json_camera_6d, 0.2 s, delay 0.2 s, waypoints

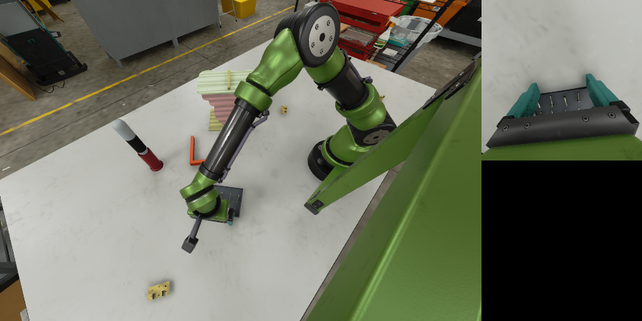R -80 176 495, 0 53 85, -99 -12 7, 90. Camera 1291, 0 -51 -86
{"arm": {"position": [-0.080, 0.176, 0.495], "rotation": [-0.142, 0.841, -0.523, -0.990, -0.123, 0.071], "gripper": 0.090}}

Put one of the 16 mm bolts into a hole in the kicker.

{"arm": {"position": [-0.070, 0.151, 0.513], "rotation": [-0.021, 0.858, -0.514, -1.000, -0.017, 0.012], "gripper": 0.090}}
